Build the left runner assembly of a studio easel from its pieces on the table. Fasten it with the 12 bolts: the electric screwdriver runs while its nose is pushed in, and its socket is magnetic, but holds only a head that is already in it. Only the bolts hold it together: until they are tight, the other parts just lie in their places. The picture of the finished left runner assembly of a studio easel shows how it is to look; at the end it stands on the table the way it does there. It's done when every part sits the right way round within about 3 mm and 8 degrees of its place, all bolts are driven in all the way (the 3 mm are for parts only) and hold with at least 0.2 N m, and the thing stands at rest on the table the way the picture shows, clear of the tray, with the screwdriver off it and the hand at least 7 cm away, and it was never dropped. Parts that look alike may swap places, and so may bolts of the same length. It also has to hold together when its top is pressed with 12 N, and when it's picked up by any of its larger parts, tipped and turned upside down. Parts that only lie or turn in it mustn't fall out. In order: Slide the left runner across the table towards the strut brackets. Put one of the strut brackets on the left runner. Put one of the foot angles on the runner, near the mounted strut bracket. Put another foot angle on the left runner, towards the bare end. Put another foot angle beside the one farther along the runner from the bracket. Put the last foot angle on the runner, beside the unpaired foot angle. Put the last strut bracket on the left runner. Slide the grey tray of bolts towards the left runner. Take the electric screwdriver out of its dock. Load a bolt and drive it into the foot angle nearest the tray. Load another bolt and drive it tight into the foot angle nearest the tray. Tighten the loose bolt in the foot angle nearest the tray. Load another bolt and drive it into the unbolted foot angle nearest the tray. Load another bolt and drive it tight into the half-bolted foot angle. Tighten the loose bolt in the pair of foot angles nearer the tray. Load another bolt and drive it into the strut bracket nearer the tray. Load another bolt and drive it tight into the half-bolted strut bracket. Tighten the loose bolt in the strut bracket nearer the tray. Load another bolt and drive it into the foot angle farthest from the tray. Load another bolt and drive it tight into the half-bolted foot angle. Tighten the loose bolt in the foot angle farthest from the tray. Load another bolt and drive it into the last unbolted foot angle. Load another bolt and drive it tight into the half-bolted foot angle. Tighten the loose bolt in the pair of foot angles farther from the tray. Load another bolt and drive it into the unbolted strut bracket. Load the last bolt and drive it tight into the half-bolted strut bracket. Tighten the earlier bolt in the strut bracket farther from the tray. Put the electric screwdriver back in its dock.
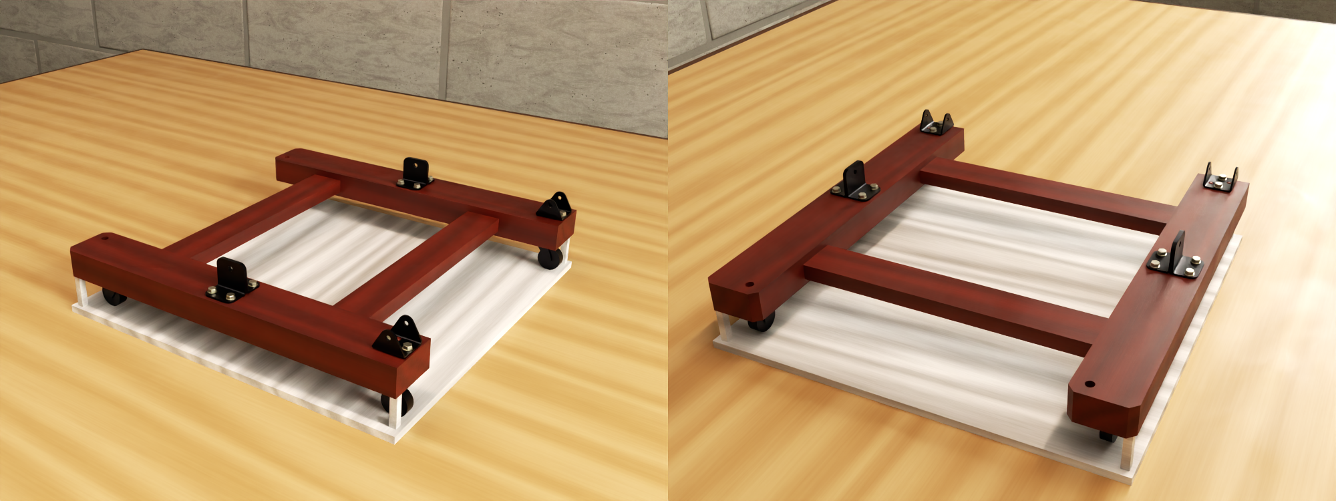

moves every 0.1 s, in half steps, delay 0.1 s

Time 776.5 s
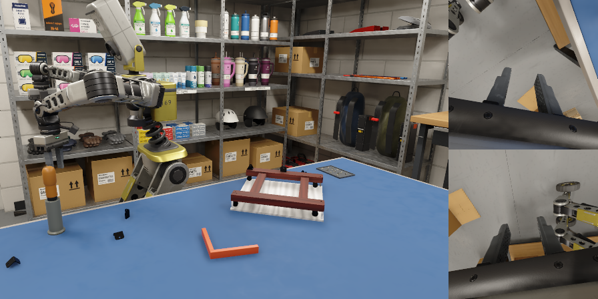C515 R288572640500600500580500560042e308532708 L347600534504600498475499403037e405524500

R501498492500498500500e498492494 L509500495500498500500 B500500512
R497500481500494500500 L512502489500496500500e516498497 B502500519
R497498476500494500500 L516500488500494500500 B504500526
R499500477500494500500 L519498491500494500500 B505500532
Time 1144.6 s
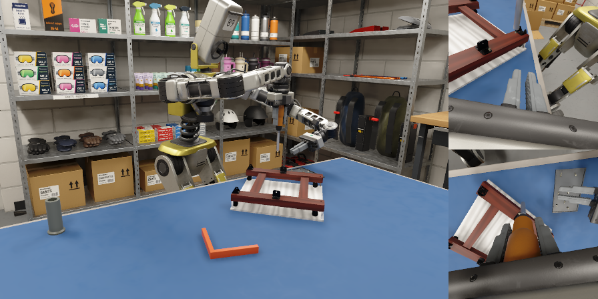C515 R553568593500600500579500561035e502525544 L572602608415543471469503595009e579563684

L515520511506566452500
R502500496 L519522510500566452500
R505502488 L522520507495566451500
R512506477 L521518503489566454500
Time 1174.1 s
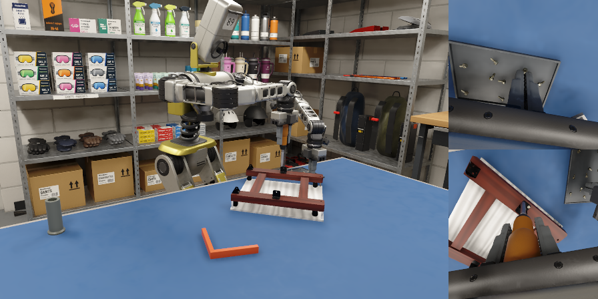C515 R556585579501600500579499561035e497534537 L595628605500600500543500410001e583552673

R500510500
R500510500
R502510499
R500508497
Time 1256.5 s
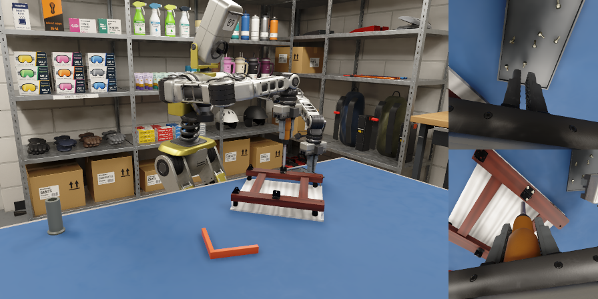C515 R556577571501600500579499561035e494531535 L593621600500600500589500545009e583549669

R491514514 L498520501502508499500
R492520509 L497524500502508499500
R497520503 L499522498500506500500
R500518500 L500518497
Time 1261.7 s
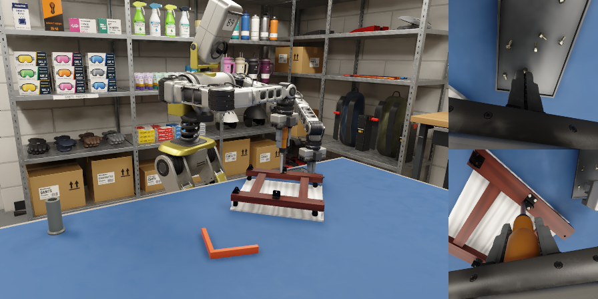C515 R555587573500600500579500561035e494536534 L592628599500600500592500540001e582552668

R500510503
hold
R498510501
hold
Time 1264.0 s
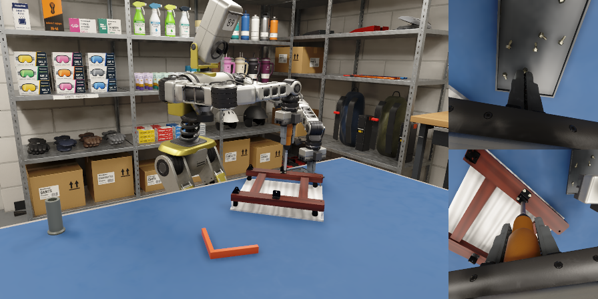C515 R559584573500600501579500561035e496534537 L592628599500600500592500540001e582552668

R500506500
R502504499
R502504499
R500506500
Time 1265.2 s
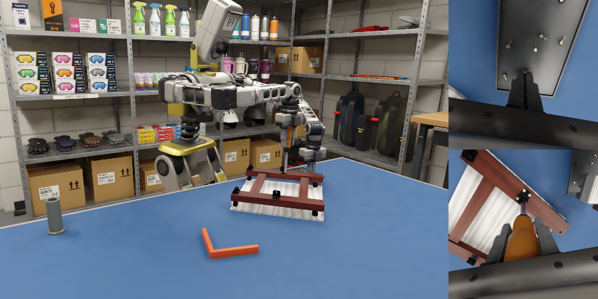C515 R559586572500600500579500561035e496535536 L592628599500600500592500540001e582552668

hold
R500510500
hold
hold
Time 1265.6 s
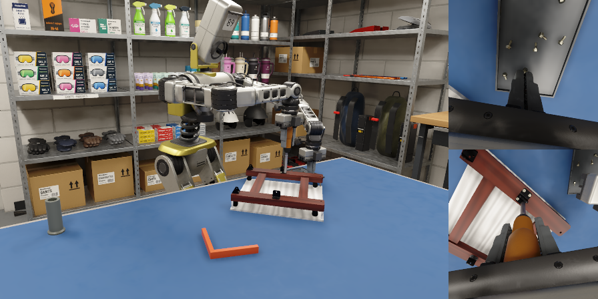C515 R559586572500600500579500561035e496535537 L592628599500600500592500540001e582552668

hold
R498510501
hold
R498510501
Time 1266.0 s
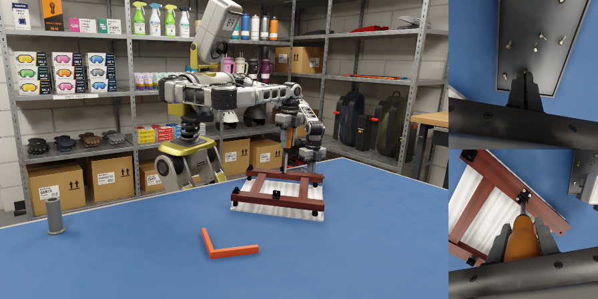C515 R559586572500600500579500561035e496535537 L592628599500600500592500540001e582552668

hold
hold
R500512500
hold
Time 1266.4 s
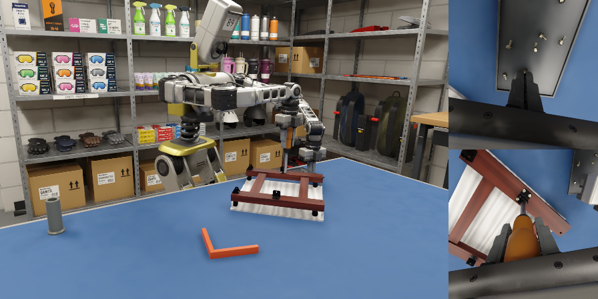C515 R559586572500600500579500561035e496535536 L592628599500600500592500540001e582552668

hold
R498510501
hold
hold
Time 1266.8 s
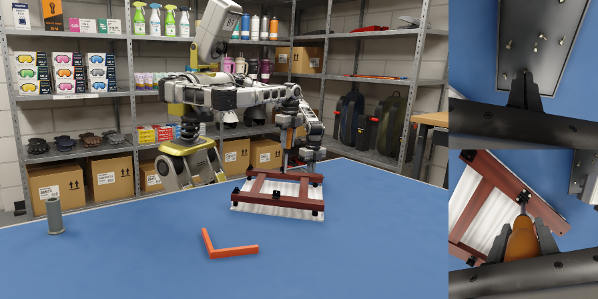C515 R559587572500600500579500561035e496535537 L592628599500600500592500540001e582552668

hold
hold
hold
hold
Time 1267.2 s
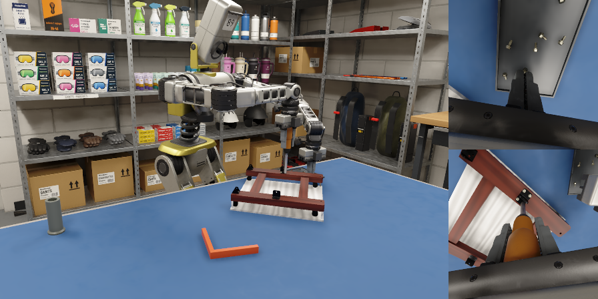C515 R559587572500600500579500561035e496535536 L592628599500600500592500540001e582552668

hold
hold
hold
hold
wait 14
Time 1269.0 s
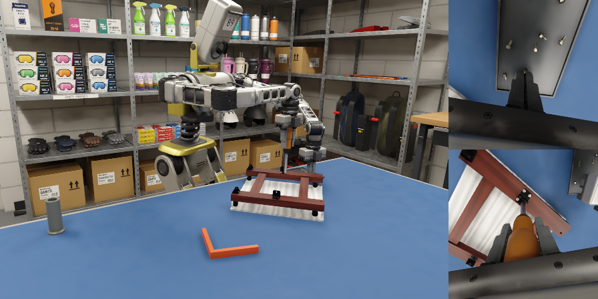C515 R559587572500600500579500561035e496535536 L592628599500600500592500540001e582552668

hold
hold
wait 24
L500498500
L501490502
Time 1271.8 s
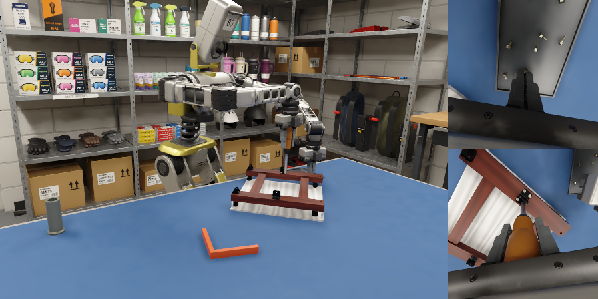C515 R559587572500600500579500561035e496535536 L592628599500600500592500540001e582552668

L498480501501496502500
L493470501507490505500
L484468500515478511500e502480477
L473470502523464517500
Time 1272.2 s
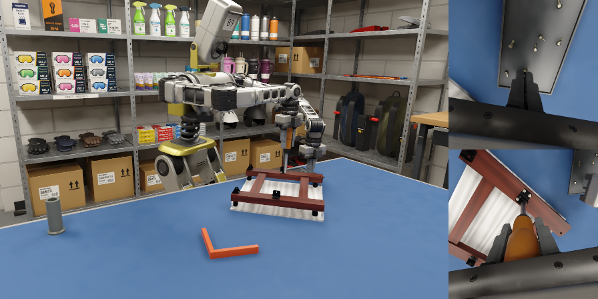C515 R559587572500600500579500561035e496535536 L591623600499600502590500543001e583551668

L460474503530450525500
R498506501 L452478502532440531500
R500500500 L446482499532438536500
R500492500 L446484496528436542500
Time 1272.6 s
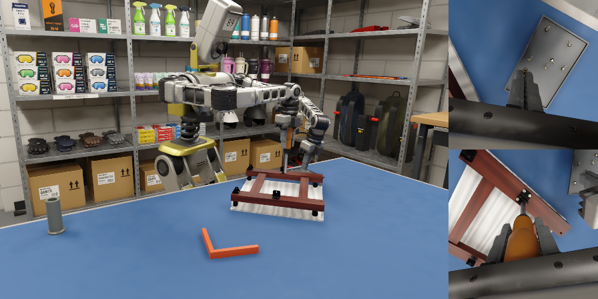C515 R559587572500600500579500561035e496535536 L583617601477596518569502573001e581550659

R500482500 L445484495524436546500
R500468500 L444480491518436548500e496524511
R498456507 L444476488511434549500
R495456518 L448478487505434549500
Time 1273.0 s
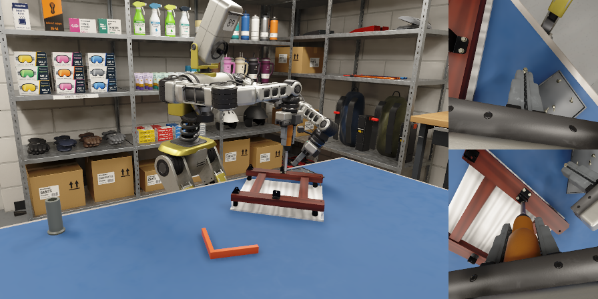C515 R559583572500600501579500561035e496534536 L571613599438577514525502597001e580555657

R491456535 L453478488498434549500
R486458554 L456476486491434550500
R483464565 L460476485487438546500
R483472565 L466478485485444540500
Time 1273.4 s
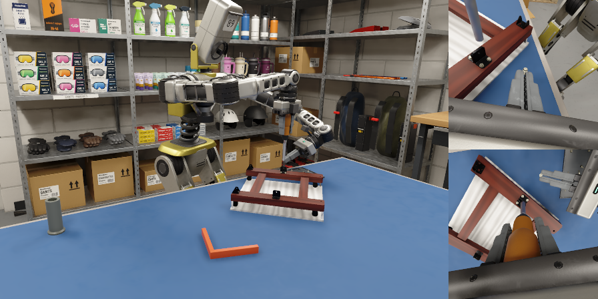C515 R557573580500600501579500561035e498529539 L560608596416548476474502597001e579564674

R485480556 L474482488485454532500e477524574
R490486540 L482488492489468520500
R494490524 L489492494492482512500
L496498498497492505500
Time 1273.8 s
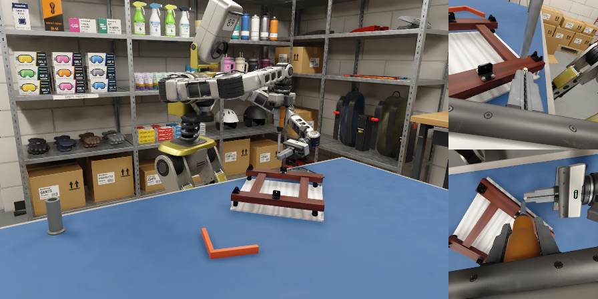C515 R554569592500600500579500561035e502526543 L554604594421524444442500582001e574570689

hold
R500500500
hold
hold
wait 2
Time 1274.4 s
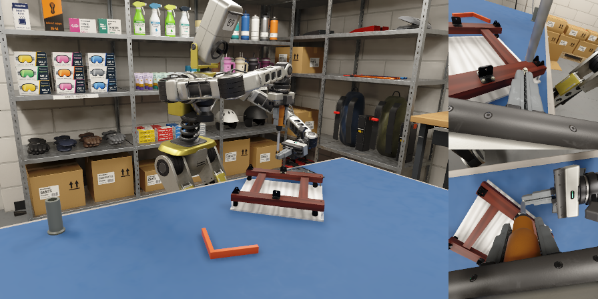C515 R554568593500600501579500561035e502526544 L553604593422522441439500580001e574571691

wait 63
R500500500
R499504498
R499510498
R499514498
R500514500
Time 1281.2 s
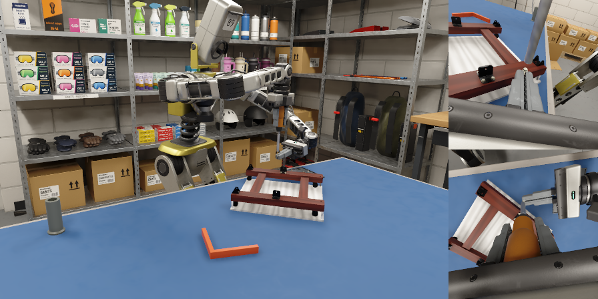C515 R554570593500600501579500561035e502526544 L553604593422522441439500580001e574571691

R502510499
R503508500
R501506502
L499496498
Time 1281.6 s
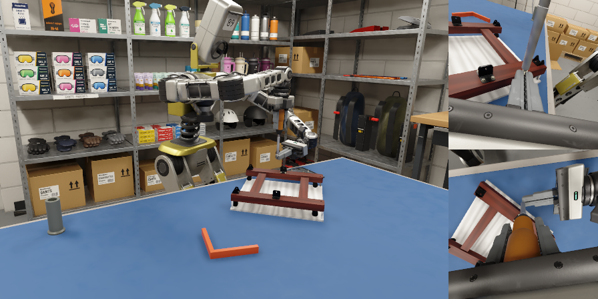C515 R554572593500600501579500561035e502528543 L553604593422522441439500580001e574571691

R500504500
R500506500
R500508500
hold
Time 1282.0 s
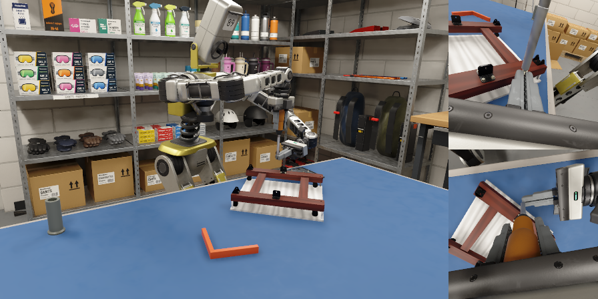C515 R554573593500600500579500561035e502528544 L553604593422522441439500580001e574570691

R500508500
R500510500
R500510500
L500496500
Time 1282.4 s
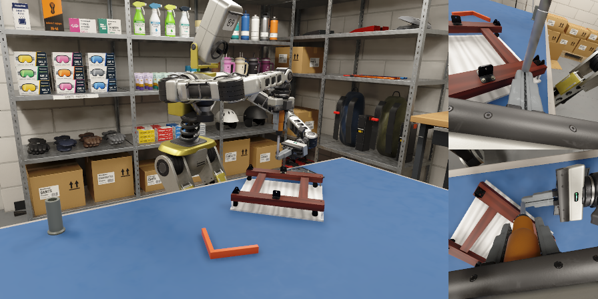C515 R554573593499600501579500561035e502528543 L553604593422522441439500580001e574570691

R497510500
R497508500
R499504498
R500498500
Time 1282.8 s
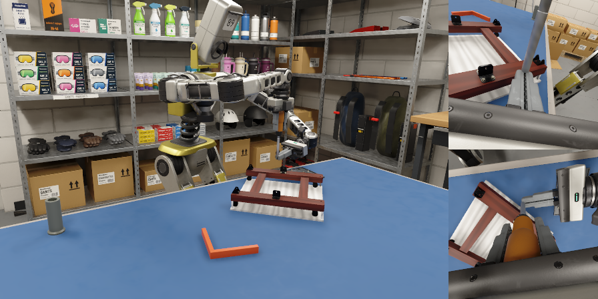C515 R554574593500600501579500561035e502529543 L553604593422522441440500580001e574570691

R500496500
R500496500
R500498500
hold
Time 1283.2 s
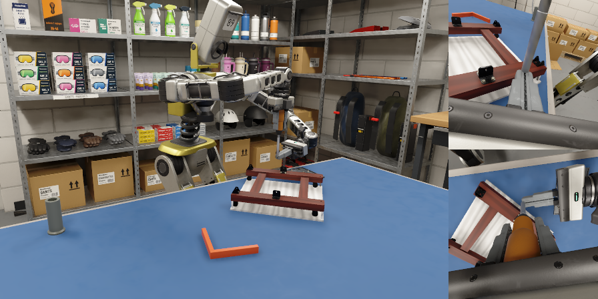C515 R554573593500600501579500561035e502528543 L553603593422522441439500580001e574570691

hold
hold
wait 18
L500500500500500500514
L500500500500500500509
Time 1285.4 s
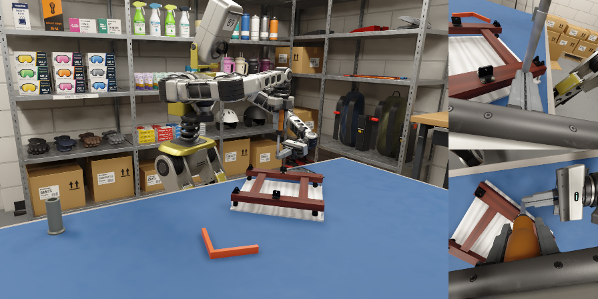C515 R554573593500600501579500561035e502528543 L553604593422522441439500580001e574570691

hold
hold
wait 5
R500494500
R500490500
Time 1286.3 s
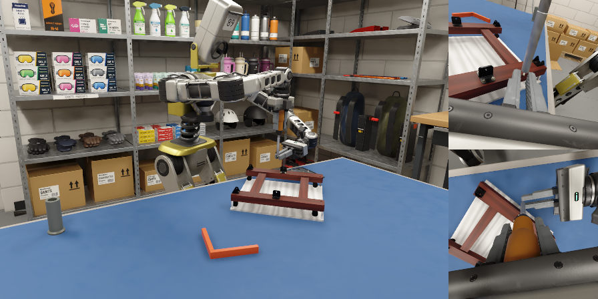C515 R554573593500600501579500561035e502528543 L553604593422522441439500580009e574571691

R501486502
R498484501
R500482500
R499484498
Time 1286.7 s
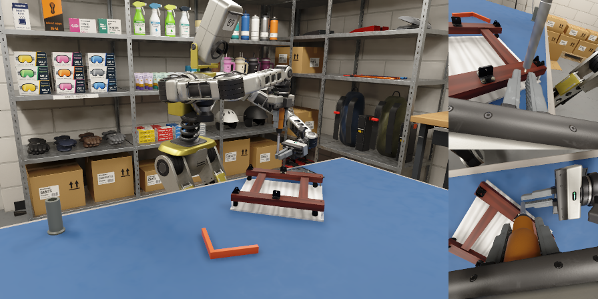C515 R554570593500600501579500561035e502527544 L553604593422522441439500580009e574571691

R500488500
R500492500
hold
hold
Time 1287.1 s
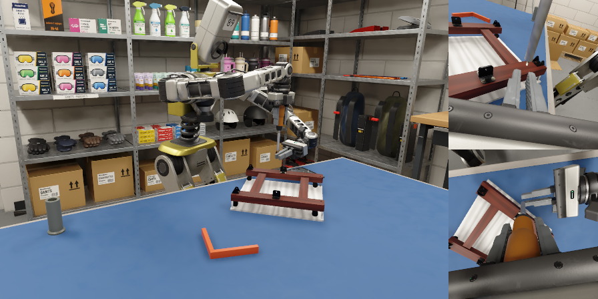C515 R554568593500600501579500561035e502525544 L553604593422522441439500580009e574571691

hold
hold
hold
hold
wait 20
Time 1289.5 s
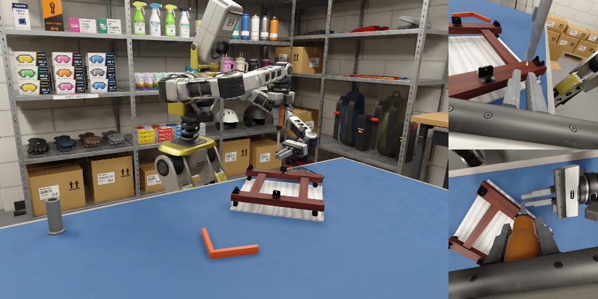C515 R554568593500600501579500561035e502525544 L553604593422522441439500580009e574571691

hold
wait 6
R497498500 L501500502
R490500498 L507498508499502498500
R479504494 L515498514502506496500
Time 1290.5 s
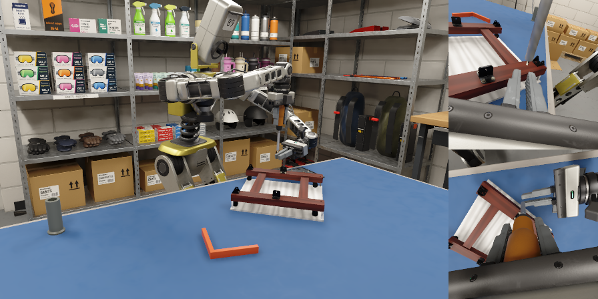C515 R554568593500600501579500561035e502525544 L553604593422522441439500580009e574570691

R464508489 L520500520505516490500
R449510484 L520502525508528482500
R435514480 L515508529512542471500
R428516478 L512514529515556463500
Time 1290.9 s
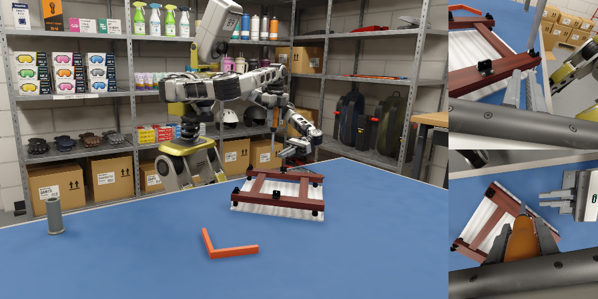C515 R546570591500600501579499561035e497527538 L557604598418530452450501586009e576568688

R431516478 L512516529513564457500
R438516480 L515516529509566452500e519458430
R451518484 L517516528502566451500
R467516489 L520516525496568450500
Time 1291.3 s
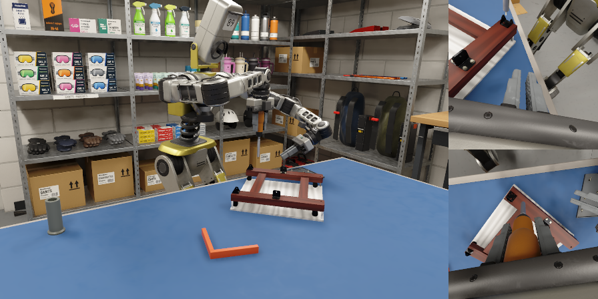C515 R531574586500600501579499561035e488530529 L561607604419559494494503600009e580560674

R485512495 L523516523490568453500
R496508498 L524514519485566455500
L523512517479566457500
L522512513473566460500e509474516
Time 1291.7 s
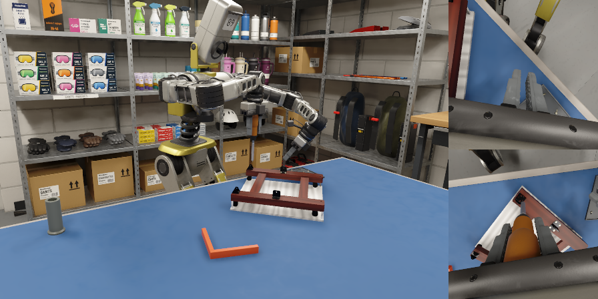C515 R526577585500600501579500561035e484532526 L566610609451584522545503589009e582553668

L522510510470566465500
L524508509467568471500
L522508507467570478500
L518510508471572485500
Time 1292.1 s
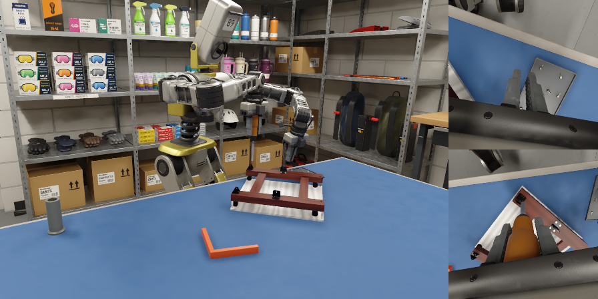C515 R526577585500600501579500561035e484532526 L571613612487598516584502554009e584549674

L514510509476576491500
L513508512483578496500e499490538
L512508514492578499500
L512508514497580500500
